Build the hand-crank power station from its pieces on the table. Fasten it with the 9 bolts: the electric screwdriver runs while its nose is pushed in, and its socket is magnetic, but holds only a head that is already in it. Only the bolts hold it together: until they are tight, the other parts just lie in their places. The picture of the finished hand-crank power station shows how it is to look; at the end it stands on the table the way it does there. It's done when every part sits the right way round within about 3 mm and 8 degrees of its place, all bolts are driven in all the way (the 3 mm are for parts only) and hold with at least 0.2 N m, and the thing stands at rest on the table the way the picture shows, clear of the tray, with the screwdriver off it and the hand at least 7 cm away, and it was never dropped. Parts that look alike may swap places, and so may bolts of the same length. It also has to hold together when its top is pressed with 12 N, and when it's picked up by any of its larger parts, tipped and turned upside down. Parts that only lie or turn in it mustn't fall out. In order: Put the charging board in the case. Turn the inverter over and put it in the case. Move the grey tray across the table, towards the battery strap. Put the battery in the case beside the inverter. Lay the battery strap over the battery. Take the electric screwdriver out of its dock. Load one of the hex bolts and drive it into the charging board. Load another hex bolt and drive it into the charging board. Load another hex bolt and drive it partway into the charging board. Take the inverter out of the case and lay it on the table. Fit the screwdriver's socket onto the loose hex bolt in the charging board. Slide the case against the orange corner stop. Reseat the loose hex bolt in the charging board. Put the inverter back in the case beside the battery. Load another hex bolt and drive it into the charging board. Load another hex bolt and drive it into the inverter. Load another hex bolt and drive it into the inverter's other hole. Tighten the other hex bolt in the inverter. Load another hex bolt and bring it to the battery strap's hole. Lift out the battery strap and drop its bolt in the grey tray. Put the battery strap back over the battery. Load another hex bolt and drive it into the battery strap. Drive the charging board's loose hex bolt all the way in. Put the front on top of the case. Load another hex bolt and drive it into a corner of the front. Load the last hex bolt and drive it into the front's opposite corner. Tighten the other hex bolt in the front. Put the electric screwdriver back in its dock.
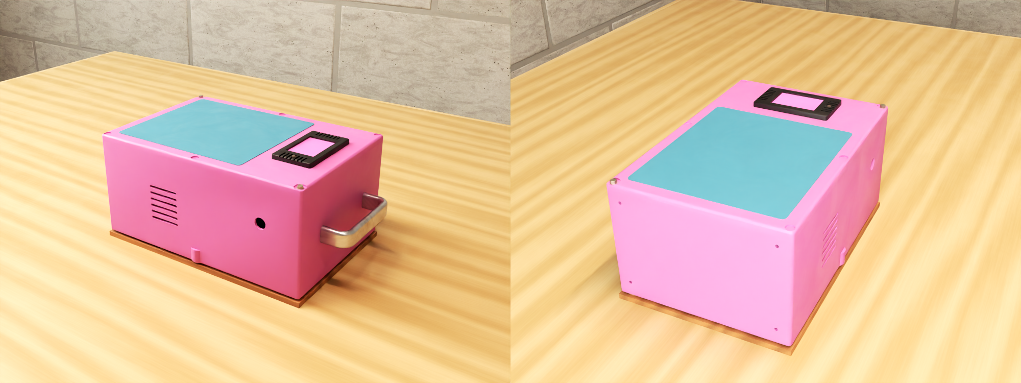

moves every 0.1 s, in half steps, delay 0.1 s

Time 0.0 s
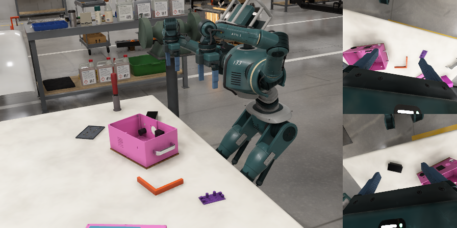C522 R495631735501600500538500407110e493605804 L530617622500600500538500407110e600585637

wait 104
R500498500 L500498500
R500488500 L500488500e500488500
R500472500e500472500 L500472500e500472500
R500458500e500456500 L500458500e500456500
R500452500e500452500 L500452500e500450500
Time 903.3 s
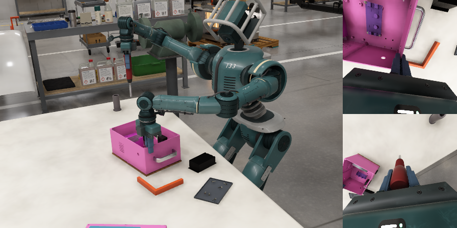C522 R439626728498600500505500600034e477602786 L469679600500600502563502422003e544628589

L507500462498500500500
L507500462496500500500
L509500464496502500500
L509500466
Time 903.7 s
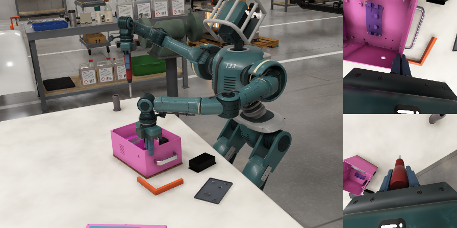C522 R439626728498600500505500600034e477602786 L470679595500600502561502421003e545628588

L507500472
L505500478
hold
hold
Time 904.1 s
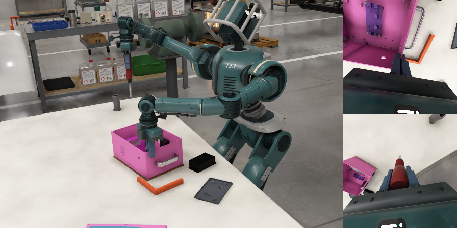C522 R439626728498600500505500600034e477602786 L471679592500600502561502421003e546628587

hold
hold
hold
hold
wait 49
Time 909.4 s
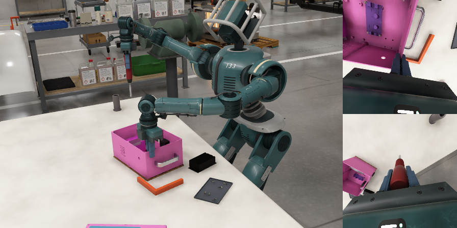C522 R439626728498600500505500600034e477602786 L471679591499600502561502421003e546628587

hold
L505502486
L505502482
L507502472498502500500
L509502464
L511502460496502498500
L513502460
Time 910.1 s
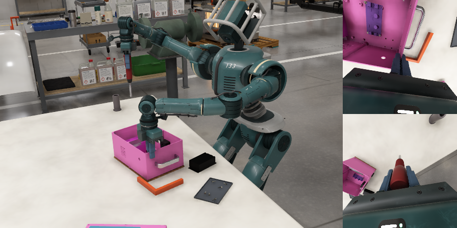C522 R439626728498600500505500600034e477602786 L471679589499600502560502420003e547628586

L515502461
L517502463498500500500
L519504465
L519504467
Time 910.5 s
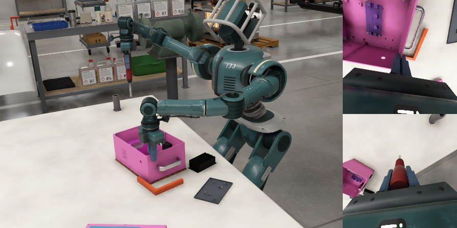C522 R439626728498600500505500600034e477602786 L473679583499600502560502420003e549628585

L519504469
L519504469
L517502469
L517502471
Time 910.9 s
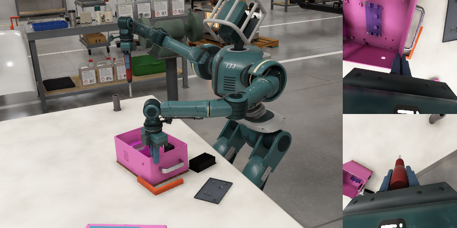C522 R439626728498600500505500600034e477602786 L476679579499600502560502420003e551628583

L517502473
L517502473
L515502475
L513502476
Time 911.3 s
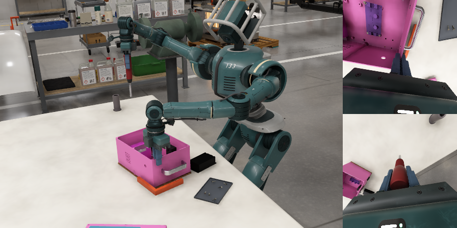C522 R439626728498600500505500600034e477602786 L479679575499600502560502420003e554628581

L513502480
L513502482
L511502484
L511502482
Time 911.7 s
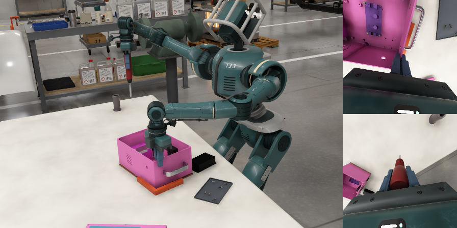C522 R439626728498600500505500600034e477602786 L480679573499600502560502420003e555628580

hold
L511502484
hold
hold
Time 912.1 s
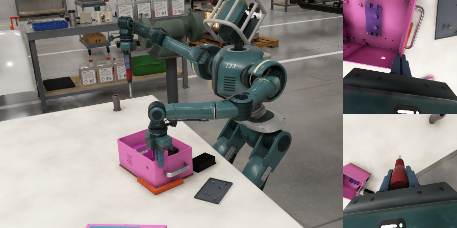C522 R439626728498600500505500600034e477602786 L480679572499600502560502420003e555628580

hold
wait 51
L506504494
L502504498498502498515
hold
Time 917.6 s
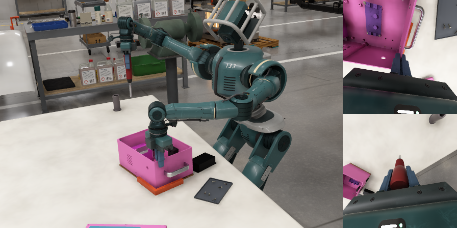C522 R439626728498600500505500600034e477602786 L481679572499600502560502420003e555628580

hold
hold
hold
hold
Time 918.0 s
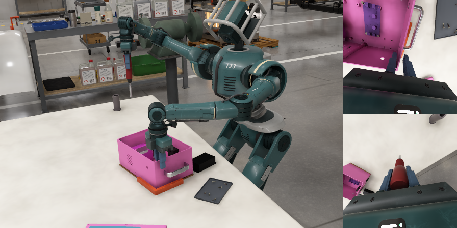C522 R439626728498600500505500600034e477602786 L481680571500600501560501420018e555628580

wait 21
L500496500
L500490500
L498478502500500500482
L500466504
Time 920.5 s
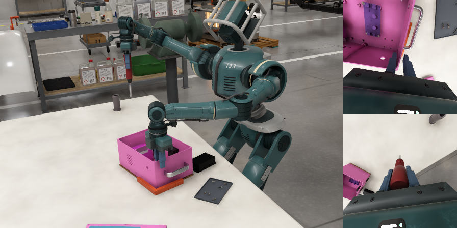C522 R439626728498600500505500600034e477602786 L481679572500600501559501420018e555627580

L499460514500498500500
L501464532500496500500
L498470560500494500500
L495472586502492500500
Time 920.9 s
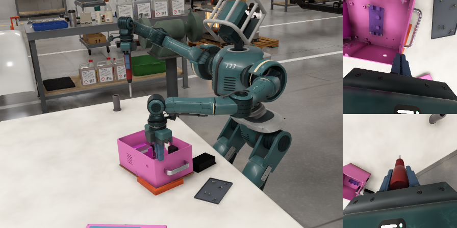C522 R439626728498600500505500600034e477602786 L481672574500600501562500421003e555624580

L490482602502492502500
L492492608502490502500
L494498612506488500500
L496496610506488500500
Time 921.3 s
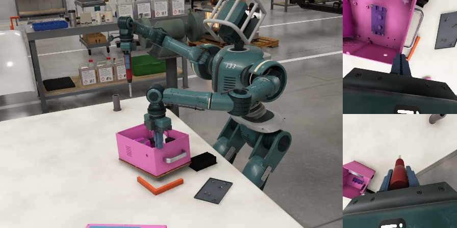C522 R439626728498600500505500600034e477602786 L480669591500600499567499426003e553623581

L494502602504490502500e477500517
Re502496500 L495516584502492500500
L498528560502494500500
L499544536
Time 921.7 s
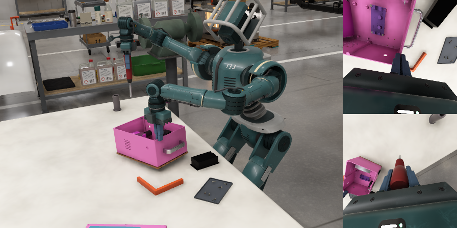C522 R439626728498600500505500600034e477602786 L479671610501600500573499432003e549624585

L497554520504500502500
L498558512
L498578512
L500598512
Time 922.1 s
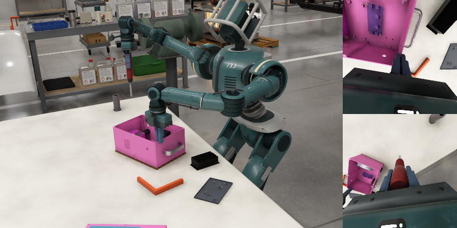C522 R440626728498600500505501600034e477601786 L479676614499600500574501433003e548626585

L500588510
L502588508
R496500498 L496500498500500500500
hold
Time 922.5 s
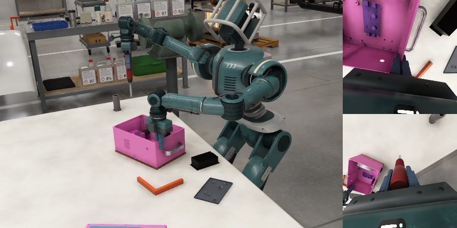C522 R439626728498600500505500600034e477601786 L479682614499600501574501433003e548629585

hold
hold
hold
L498490502
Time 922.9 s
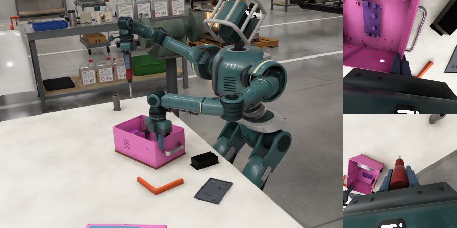C522 R439626728498600500505500600034e477601786 L479682614499600501573501432003e548629585

hold
L500492500
hold
hold
hold
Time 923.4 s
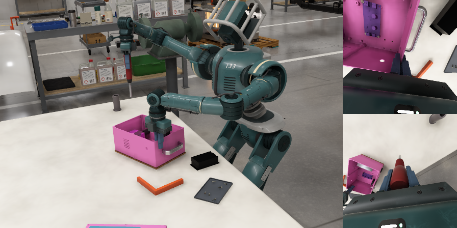C522 R439626728498600500505500600034e477601786 L478682614500600501573501432003e548629585

hold
hold
hold
hold
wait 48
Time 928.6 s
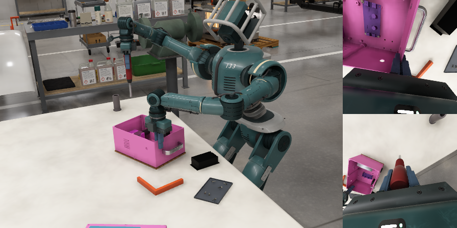C522 R439626728498600500505500600034e477601786 L478682614499600501573501432003e548629585

hold
hold
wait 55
L500496498
L498498494500500500500
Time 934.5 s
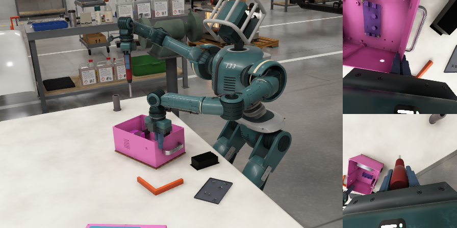C522 R439626728498600500505500600034e477601786 L478682614499600501573501432003e548629585

L495498486500502500500
L493498480500504500500
L493496478498504500500
L493496476498504500500
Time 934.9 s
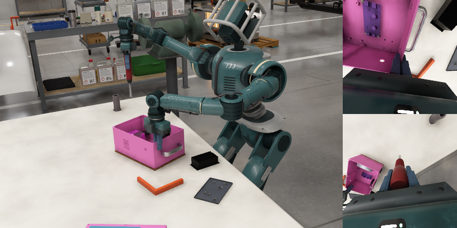C522 R439626728498600500505500600034e477601786 L477682612499600501571501430003e548629585

L491496474498504500500
L491496474498504500500
L491496474498504500500
L491498472498502500500
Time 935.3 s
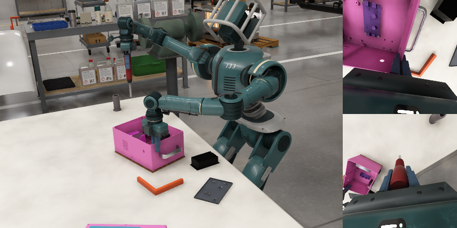C522 R439626728498600500505500600034e477601786 L475682608500600501568501427003e548629586

L493496472498502500500
L493496470498502500500
L493496470498502500500
L491496474498502500500
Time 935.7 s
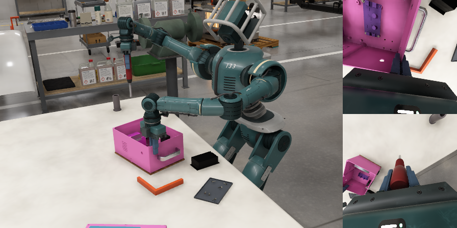C522 R439626728498600500505500600034e477601786 L473682603500600501565501424004e547629586

L491496474498502500500
L493496472498502500500
L495496470
L497496472498500500500
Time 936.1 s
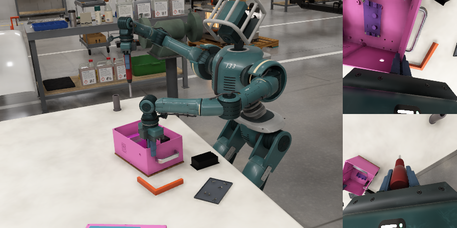C522 R439626728498600500505500600034e477601786 L472682599500600501562501422004e546629587

L499496472498500500500
L501496472498502500500
L503496470
L503496472498500500500
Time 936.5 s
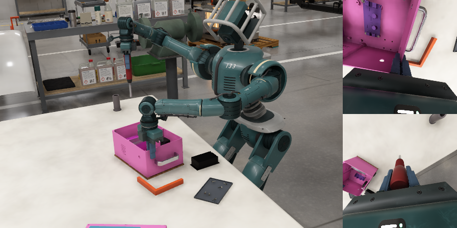C522 R439626728498600500505500600034e477601786 L471682594500600501560501420003e546629587

L505498470498500500500
L507498470
L509498470
L509498470
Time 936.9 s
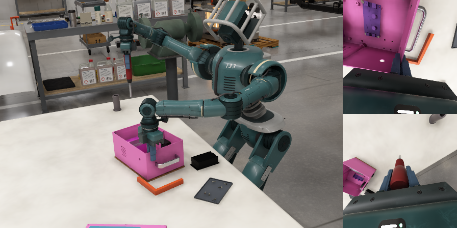C522 R439626728498600500505500600034e477601786 L472682589500600502560501420003e547628586

L509498472
L509496476
L507496482
L507496486
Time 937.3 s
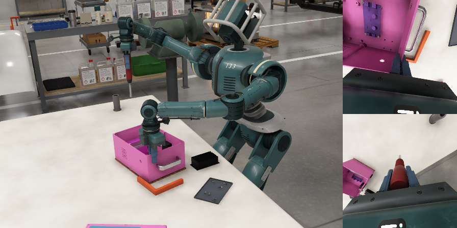C522 R439626728498600500505500600034e477601786 L474682585500600502560501420003e549628585

L504496490
hold
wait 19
L504496490
L507496486
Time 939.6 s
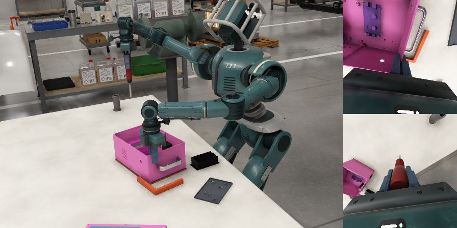C522 R439626728498600500505500600034e477601786 L474682585500600502560501420003e549628584

L509496482
L511496478
L513496476
L513496474
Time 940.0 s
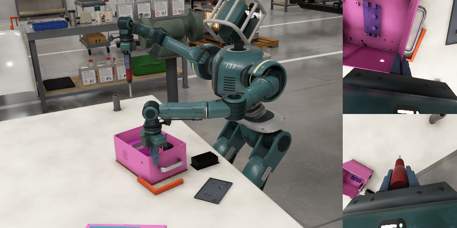C522 R439626728498600500505500600034e477601786 L475682582500600501561501421003e550628583

L513496474
L513496476
L513496478
L515496479
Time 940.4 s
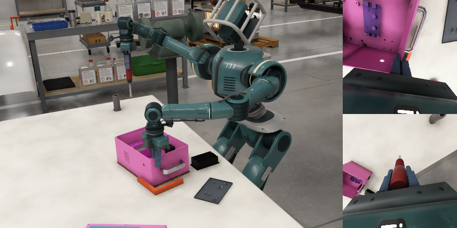C522 R439626728498600500505500600034e477601786 L478682578500600502561501421003e552628582

L515496479
L513496480
L511496482
L511496482
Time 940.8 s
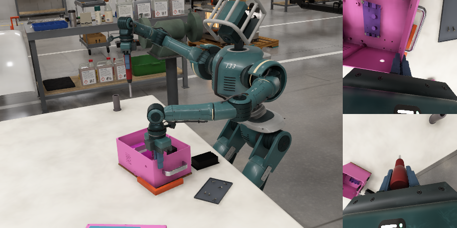C522 R439626728498600500505500600034e477601786 L480682574500600502561501421003e554628581

L511496484
L509496486
L506496488
L506496488
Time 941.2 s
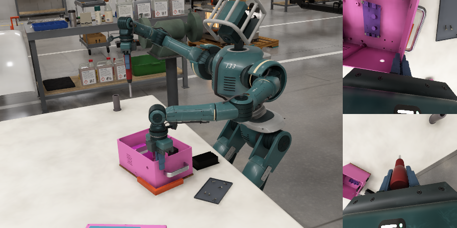C522 R439626728498600500505500600034e477601786 L481682572500600502561501421003e556628580

L508496488
L508496488
hold
hold
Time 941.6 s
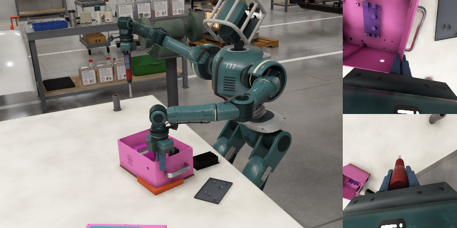C522 R439626728498600500505500600034e477601786 L482682571500600502561501421003e556628579

L504496492
hold
hold
hold
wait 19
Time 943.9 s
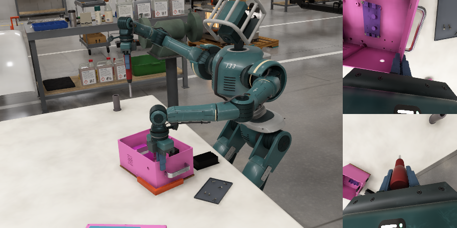C522 R439626728498600500505500600034e477601786 L482682571500600502561501421003e557628579

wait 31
L502498496
L502498500
hold
hold
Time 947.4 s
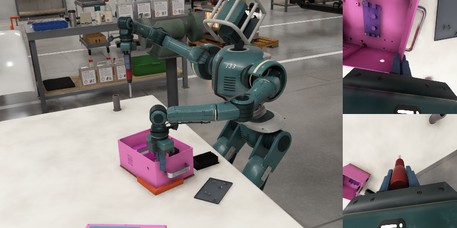C522 R439626728498600500505500600034e477601786 L482682571500600501561501421003e556628579

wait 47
L500500500
hold
L500502500
hold
hold
hold
hold
hold
hold
hold
L500510500498504500515
hold
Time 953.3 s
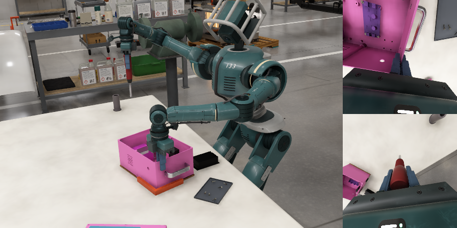C522 R439626728498600500505500600034e477601786 L482682571500600501561501421003e556628579

hold
hold
hold
hold
hold
